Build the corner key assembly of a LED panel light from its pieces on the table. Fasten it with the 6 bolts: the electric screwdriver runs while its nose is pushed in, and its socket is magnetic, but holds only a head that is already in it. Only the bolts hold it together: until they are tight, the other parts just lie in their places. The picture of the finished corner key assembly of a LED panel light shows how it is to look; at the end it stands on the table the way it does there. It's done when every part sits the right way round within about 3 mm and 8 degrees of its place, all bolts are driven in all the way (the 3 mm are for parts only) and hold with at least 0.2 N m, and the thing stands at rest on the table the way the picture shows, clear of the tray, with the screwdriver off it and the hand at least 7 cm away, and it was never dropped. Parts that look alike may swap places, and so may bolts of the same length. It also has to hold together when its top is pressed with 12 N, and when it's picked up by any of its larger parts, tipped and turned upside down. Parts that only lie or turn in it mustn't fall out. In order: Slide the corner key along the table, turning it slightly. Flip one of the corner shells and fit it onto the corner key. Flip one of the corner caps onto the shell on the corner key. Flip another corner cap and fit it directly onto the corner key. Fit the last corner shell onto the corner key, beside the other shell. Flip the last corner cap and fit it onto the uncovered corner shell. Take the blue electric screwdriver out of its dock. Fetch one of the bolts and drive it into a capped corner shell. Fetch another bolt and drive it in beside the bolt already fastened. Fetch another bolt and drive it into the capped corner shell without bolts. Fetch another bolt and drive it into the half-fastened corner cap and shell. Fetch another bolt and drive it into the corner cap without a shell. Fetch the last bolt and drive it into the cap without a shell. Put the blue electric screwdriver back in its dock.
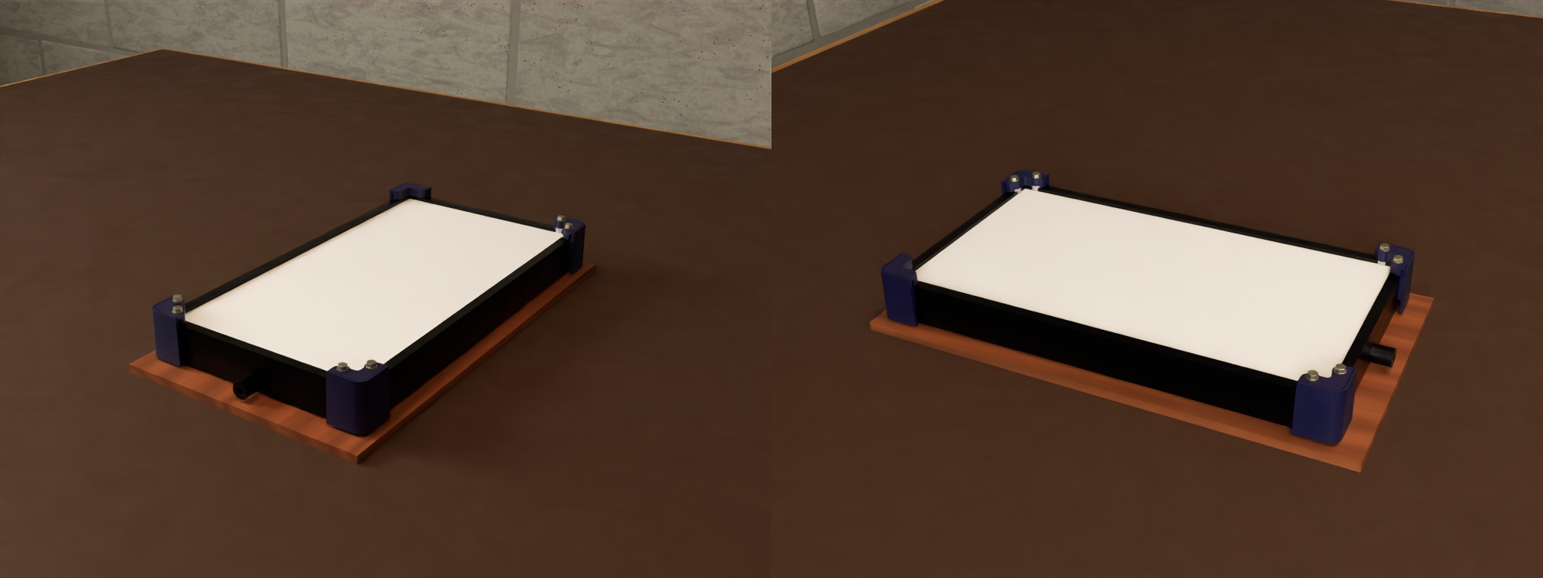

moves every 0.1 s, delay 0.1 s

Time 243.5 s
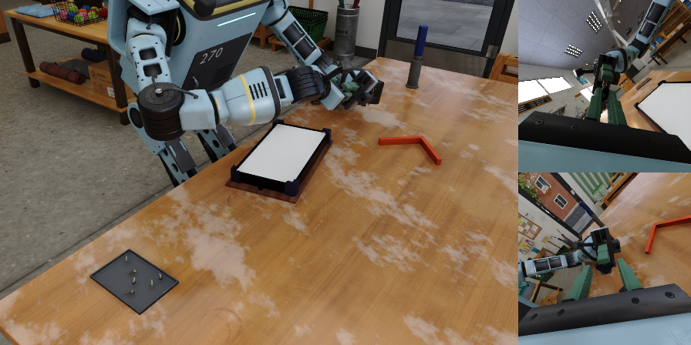C532 R554617530556535575559547434046e449604469 L554618530444466424442581506012e556646642

hold
hold
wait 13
R500500500500500500497
R500500500500500500496
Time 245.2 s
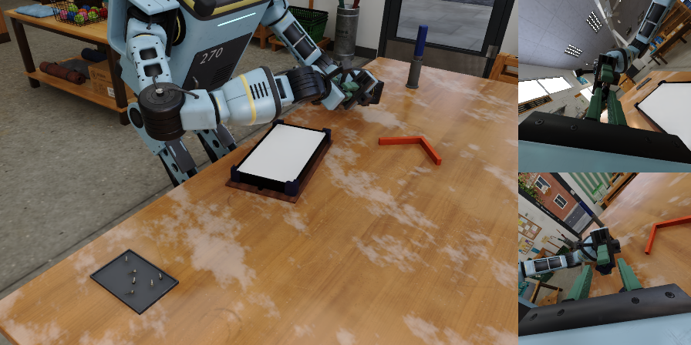C532 R554618530556535575559547434043e449604469 L554618530444466424442581506012e556646642

R500500500500500500497
hold
R500500500500500500497
hold
